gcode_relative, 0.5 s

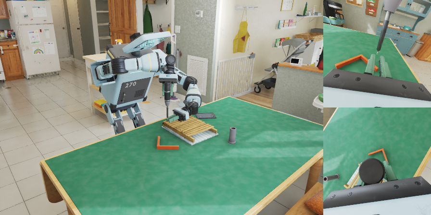R 592 -85 306, 36 -37 -86, -73 -69 -1, 36. L 590 -66 124, -4 -99 -16, -100 4 0, 13. Base. Camera 1716 -1017 804, -73 57 -37, 62 78 0

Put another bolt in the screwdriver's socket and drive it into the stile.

T1 G91 G1 X-7.8 Y26.0 Z-1.4 A2.5 B2.7 C23.1 S26.4
T2 G91 G1 X11.9 Y62.4 Z-22.1 A14.8 B0.7 C12.2 S0.0
